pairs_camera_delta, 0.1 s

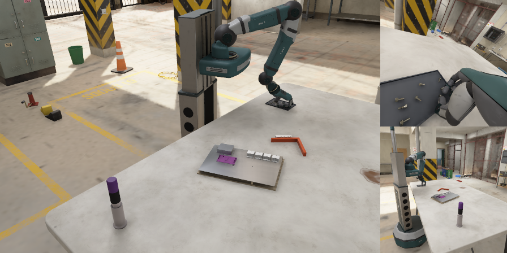R 538 -107 1858, 9 75 66, 97 8 -22, 2, tips 17 35 107, 19 59 108, 6 43 74. Base. Camera 815, -4 -88 -48

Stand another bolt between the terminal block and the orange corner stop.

position x=+0 y=+3 z=+2 rotation rx=-0.1 ry=+0.1 rz=+0.0 grip=-1 thumb thumb_x=+0 thumb_y=+0 thumb_z=+0 middle middle_x=+0 middle_y=+0 middle_z=+0 | base forward=+0 left=+0 turn_left=+0.0
